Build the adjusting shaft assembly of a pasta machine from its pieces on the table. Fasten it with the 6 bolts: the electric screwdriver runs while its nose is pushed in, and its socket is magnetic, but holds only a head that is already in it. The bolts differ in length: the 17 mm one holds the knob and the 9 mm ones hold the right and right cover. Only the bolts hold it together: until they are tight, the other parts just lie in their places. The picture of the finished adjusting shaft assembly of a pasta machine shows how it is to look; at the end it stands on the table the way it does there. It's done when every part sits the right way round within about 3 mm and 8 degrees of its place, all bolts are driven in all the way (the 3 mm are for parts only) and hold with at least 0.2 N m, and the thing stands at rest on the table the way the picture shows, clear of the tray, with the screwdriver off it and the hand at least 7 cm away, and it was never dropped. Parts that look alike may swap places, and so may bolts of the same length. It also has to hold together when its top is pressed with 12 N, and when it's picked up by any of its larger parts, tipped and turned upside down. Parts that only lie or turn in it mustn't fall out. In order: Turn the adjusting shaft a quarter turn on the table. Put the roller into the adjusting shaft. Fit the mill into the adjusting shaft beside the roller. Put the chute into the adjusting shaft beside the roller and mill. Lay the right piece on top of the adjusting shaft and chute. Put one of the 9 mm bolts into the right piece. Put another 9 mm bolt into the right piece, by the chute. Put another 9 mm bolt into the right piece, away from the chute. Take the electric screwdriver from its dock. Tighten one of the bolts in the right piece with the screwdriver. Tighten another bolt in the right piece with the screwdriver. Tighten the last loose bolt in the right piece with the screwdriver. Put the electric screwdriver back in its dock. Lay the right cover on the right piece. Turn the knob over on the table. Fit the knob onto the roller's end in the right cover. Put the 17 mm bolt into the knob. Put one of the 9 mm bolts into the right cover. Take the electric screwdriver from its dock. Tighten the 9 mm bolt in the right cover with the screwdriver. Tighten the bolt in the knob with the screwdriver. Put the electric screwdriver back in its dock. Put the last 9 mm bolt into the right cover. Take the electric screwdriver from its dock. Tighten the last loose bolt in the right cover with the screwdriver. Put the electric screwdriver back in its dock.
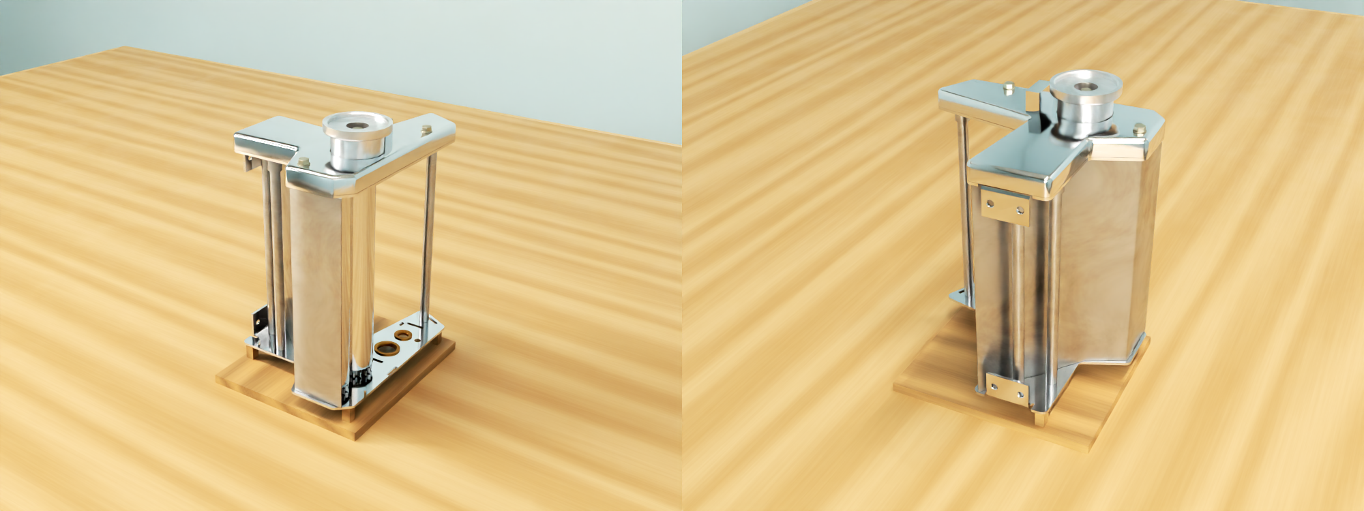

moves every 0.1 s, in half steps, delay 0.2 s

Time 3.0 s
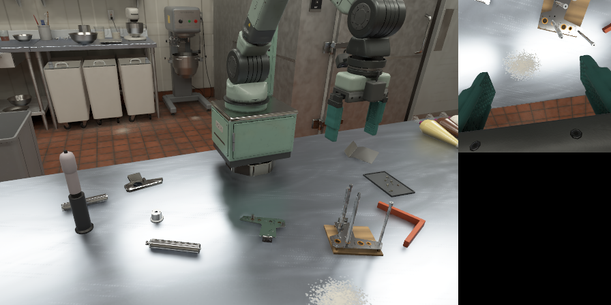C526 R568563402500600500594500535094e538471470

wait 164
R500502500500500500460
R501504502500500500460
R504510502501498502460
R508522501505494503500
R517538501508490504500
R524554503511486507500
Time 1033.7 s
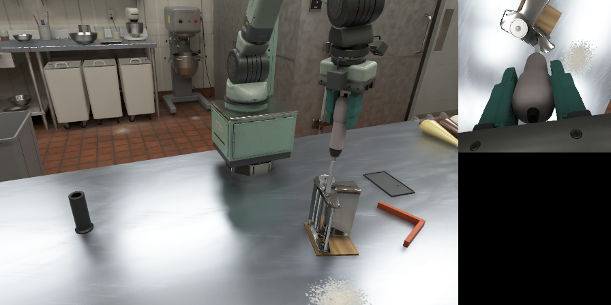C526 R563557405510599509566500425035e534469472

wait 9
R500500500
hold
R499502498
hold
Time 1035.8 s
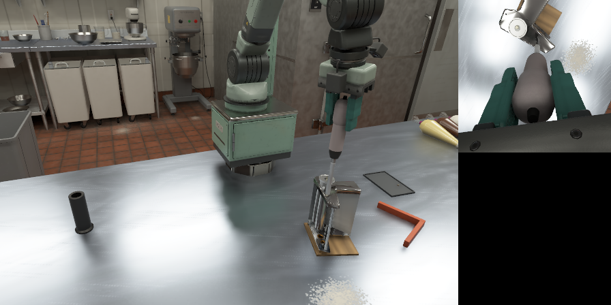C526 R562558404510599509566500425035e535469472

hold
hold
hold
hold
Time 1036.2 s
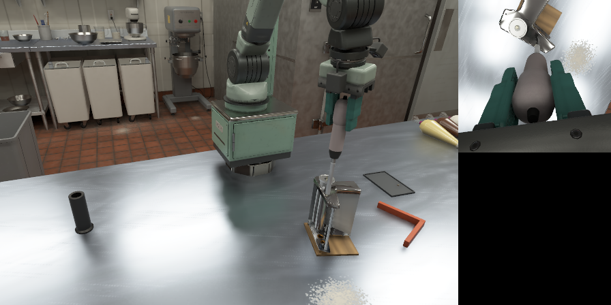C526 R562558404510599509566500425035e535469472

hold
hold
hold
R498498501
R500500503
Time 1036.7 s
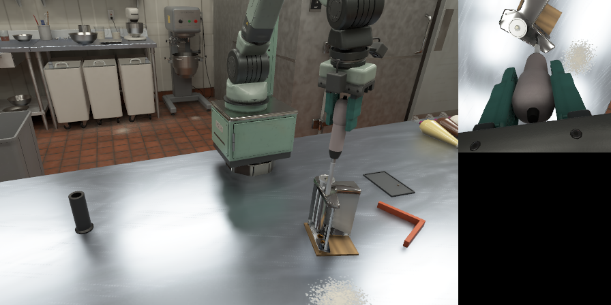C526 R562558404510599509566500425035e535469472

R501500504
R500502503
R497500500
R496500498
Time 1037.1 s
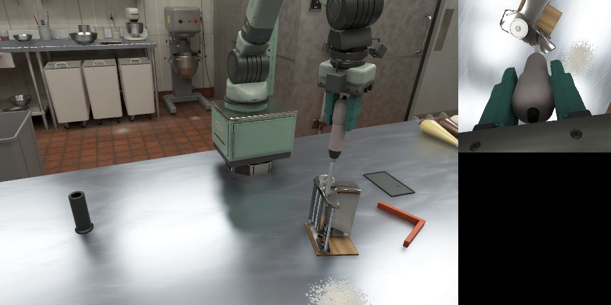C526 R562558405510599509566500425035e534469472

R497500497
R499500496
hold
R499500496
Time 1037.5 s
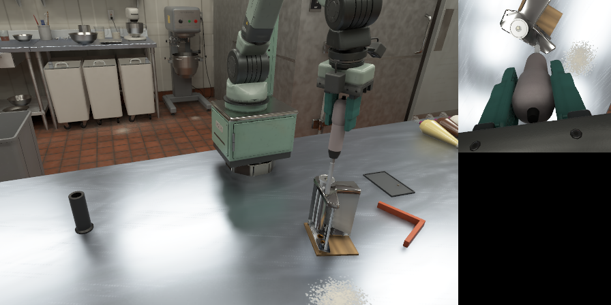C526 R562558405511599510566500425035e534469472

R502500496
R503500497
R504500499498500501500
hold
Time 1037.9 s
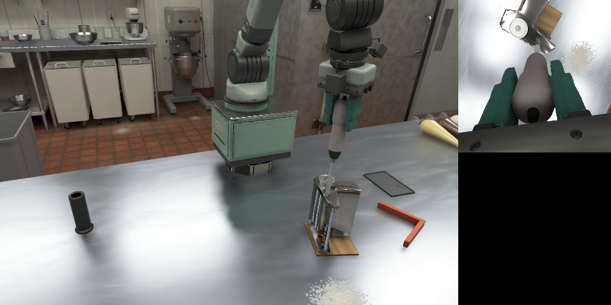C526 R562558404510599510566501425035e534470471

R504500502
R503500503
R501500504
R498500504
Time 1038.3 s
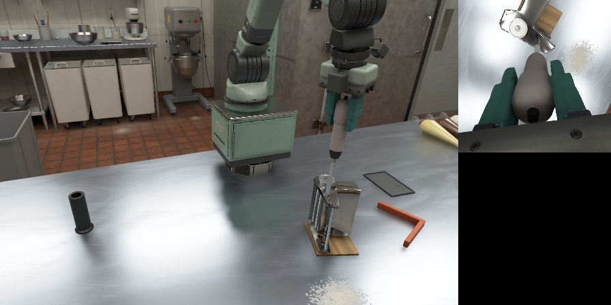C526 R563558404509599510566501425035e535470471

hold
R497498500
R497498500
R497500497
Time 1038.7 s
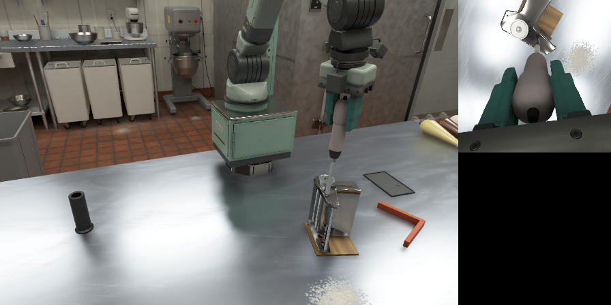C526 R563558405510599510566501425035e535469472

hold
hold
hold
hold
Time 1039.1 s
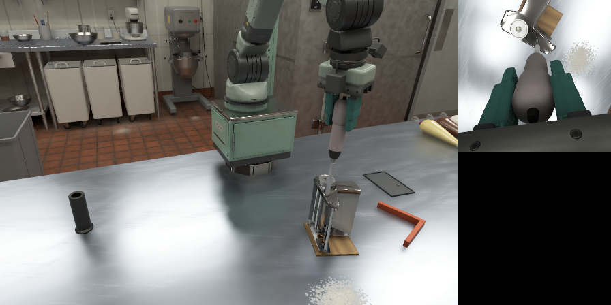C526 R562558405510599510566501425035e534469472

hold
Re511500504
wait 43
R500504497
hold
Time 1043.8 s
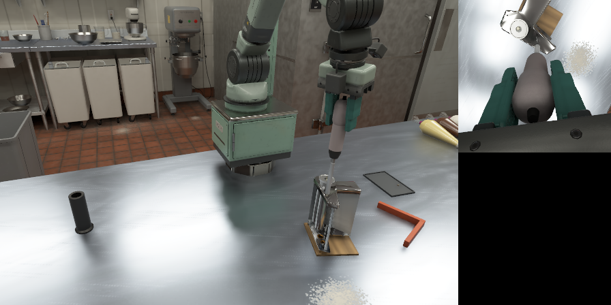C526 R562558405510599510566501425035e536469472

R500506500
R500506500
R500506500
R499506498
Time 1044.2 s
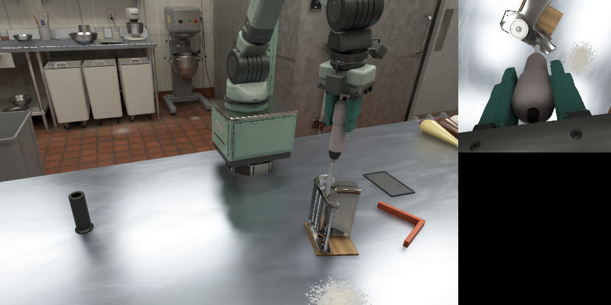C526 R562559405510599510566501425035e536470472

R499506498
hold
R500506500
R500508500
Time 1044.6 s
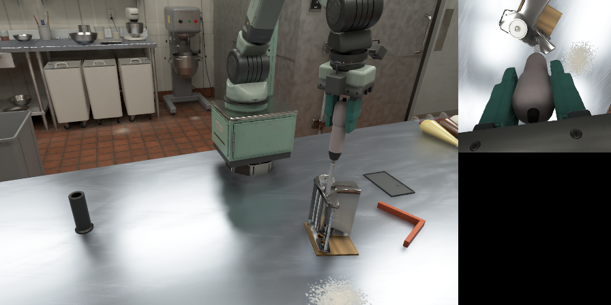C526 R562559404510599510566500425035e536470472

hold
hold
hold
R498508501
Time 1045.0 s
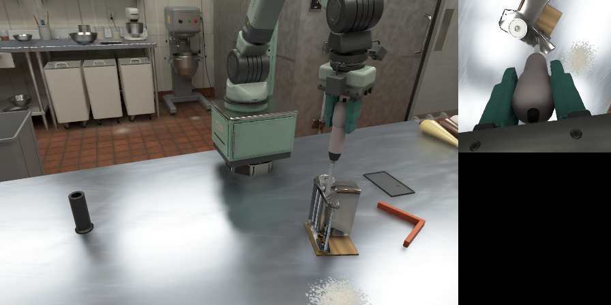C526 R562559404510599510566501425035e536470472

hold
hold
R501508502
hold
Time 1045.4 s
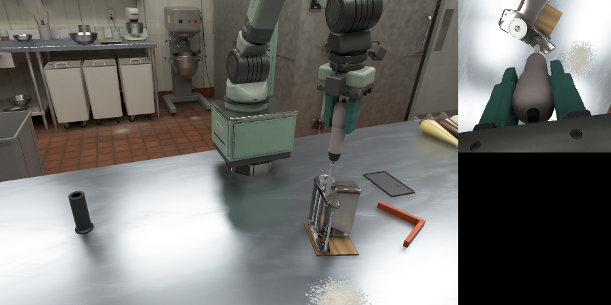C526 R562560404510599509566500425035e536470472

hold
hold
hold
R498508501
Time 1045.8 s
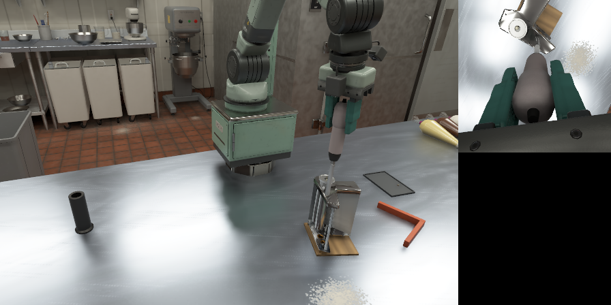C526 R562560404510599509566500425035e536470472

hold
hold
R501508502
hold
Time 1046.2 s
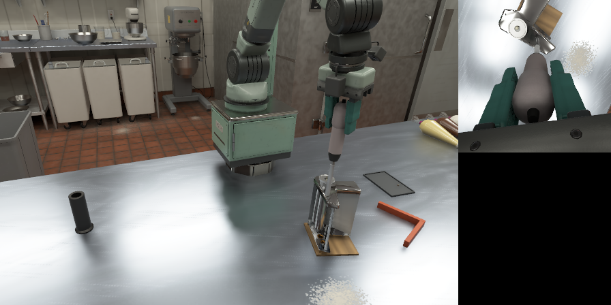C526 R562560404510599509566500425035e536470471

hold
R498508501
hold
hold
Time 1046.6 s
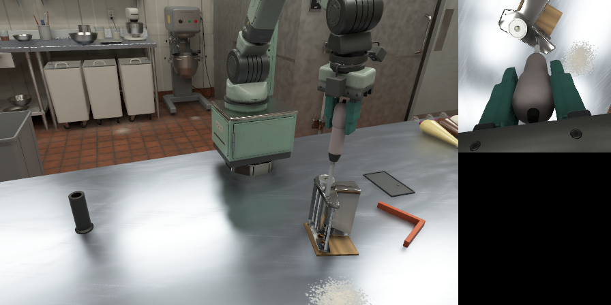C526 R562560404510599509566500425035e536470471

hold
R501508502
hold
R500508500
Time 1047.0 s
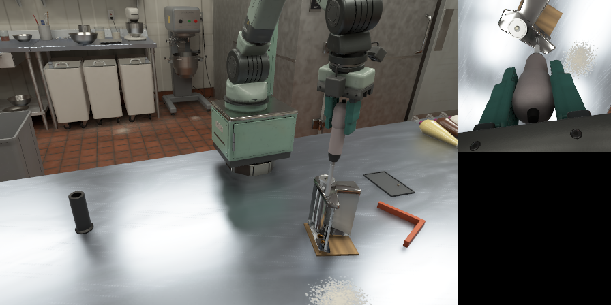C526 R562560404510599509566500425035e536470471

hold
R498508501
hold
hold
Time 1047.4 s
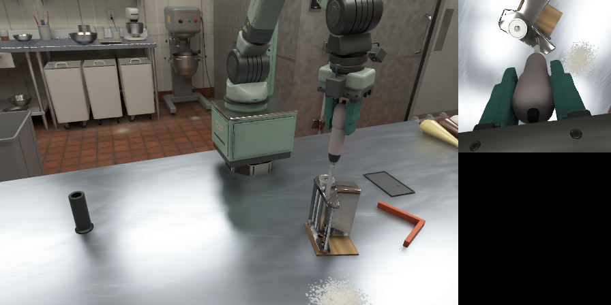C526 R562560404510599510566500425035e536470471

R501508502
hold
hold
R498508501
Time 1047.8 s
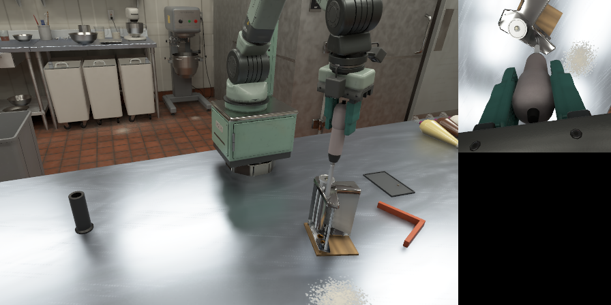C526 R562560404510599509566500425035e536470471

hold
hold
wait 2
Re510502499
hold
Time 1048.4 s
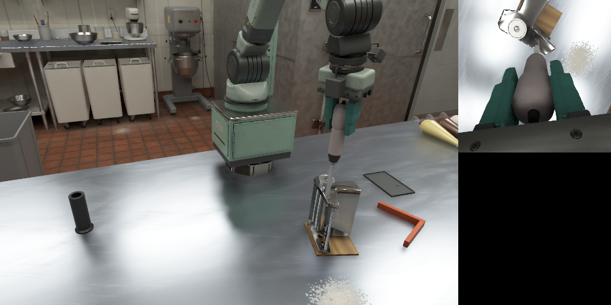C526 R562561404510599509566500425035e536470471

hold
hold
hold
hold
hold
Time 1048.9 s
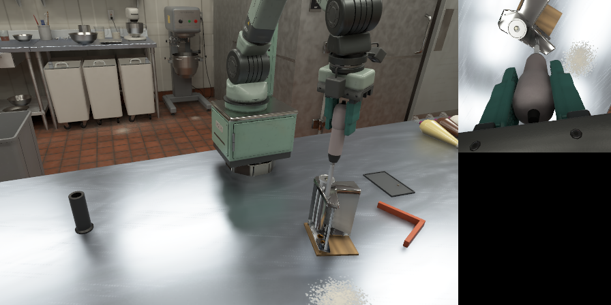C526 R562561404510599509566500425035e537470472

hold
hold
hold
hold
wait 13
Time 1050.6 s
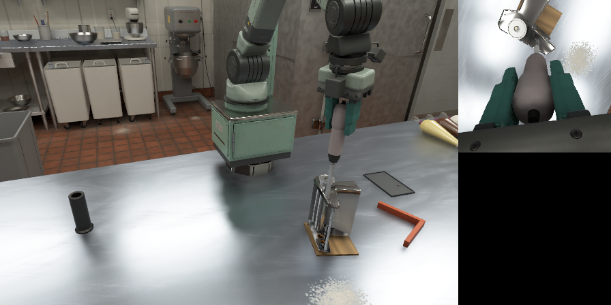C526 R562561404510599509566500425035e537470472

hold
hold
hold
hold
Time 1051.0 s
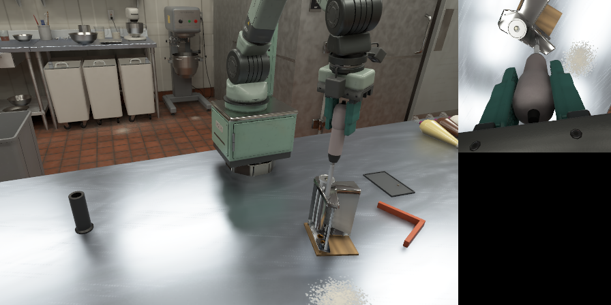C526 R562561404510599509566500425035e537470472

R498504501
R500500503
R500496503
R501492502
R500486500
R500480500
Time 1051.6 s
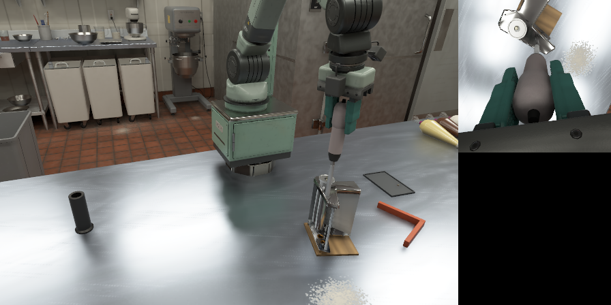C526 R562560404510599509566500425035e537470472

R500482500
R500486500
R500484503
R502482512
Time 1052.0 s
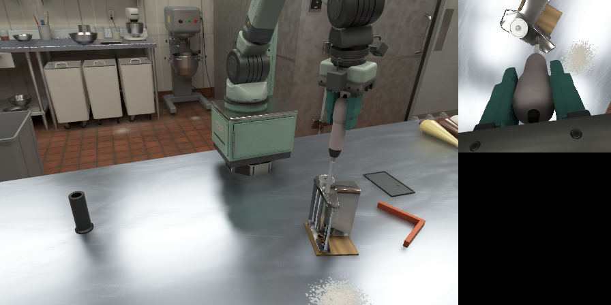C526 R562557404510599509566501425035e537469473

R502482521
R505482530
R504486536
R505494537
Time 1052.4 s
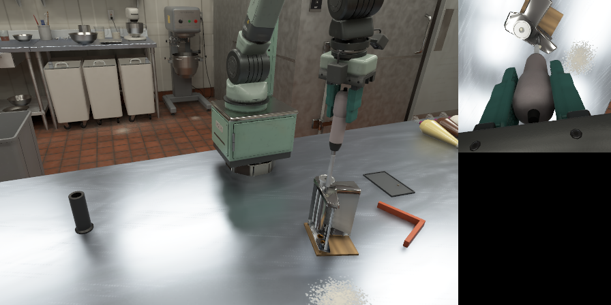C526 R563554407510599509566501425035e536468476

R505498530503500500500
R503500519
R501502510
hold
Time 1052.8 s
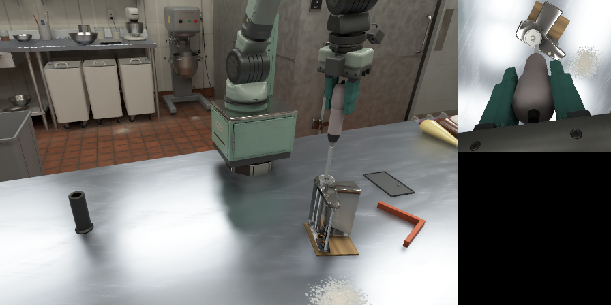C526 R564552414510599510566501425035e535465481

R500498500
hold
hold
hold
hold
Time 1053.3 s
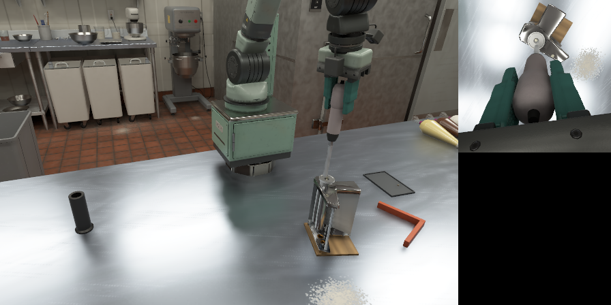C526 R564553415510599510566501425035e535464482

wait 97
R501498502
R505500503
R508502506
R509502508
R508502506
R507502505
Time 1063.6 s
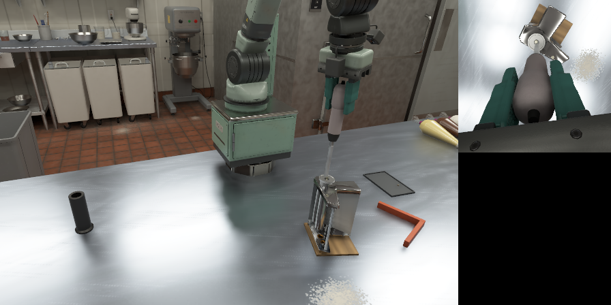C526 R565553416510599510566501425034e535464482

R504500505
R501500504
hold
hold
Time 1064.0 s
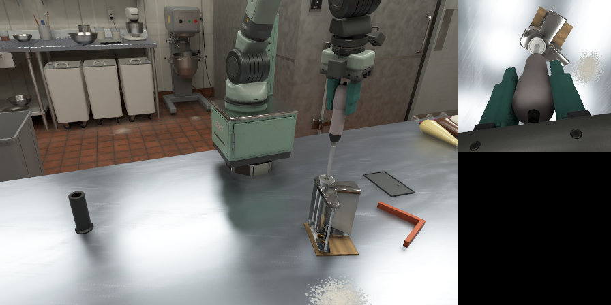C526 R566554417510599510566501425034e535464483

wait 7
R500500500
R502502499
R500502500
R500500500
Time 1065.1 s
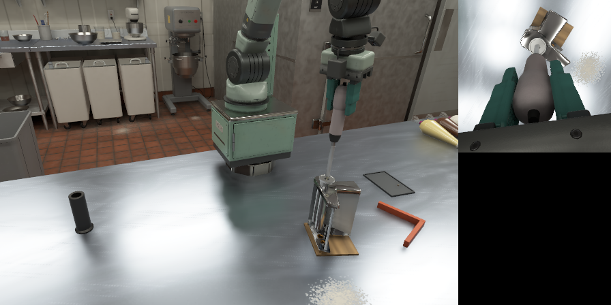C526 R566554418510599510566501425034e535464483

R500500500
R500500500
hold
R500500500
